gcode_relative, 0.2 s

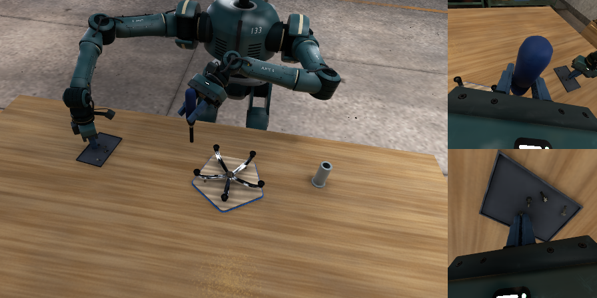R 518 -455 15, 0 0 -100, 82 57 0, 3. L 541 -102 241, 73 -50 -47, -57 -82 0, 31. Base. Camera 1185 67 808, -68 -5 -73, -15 99 6

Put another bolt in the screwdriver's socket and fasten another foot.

T1 G91 G1 X0.2 Y1.1 Z11.3 A1.4 B-0.2 C-0.5 S0.0
T2 G91 G1 X0.0 Y0.0 Z0.0 A0.0 B0.0 C0.0 S0.3
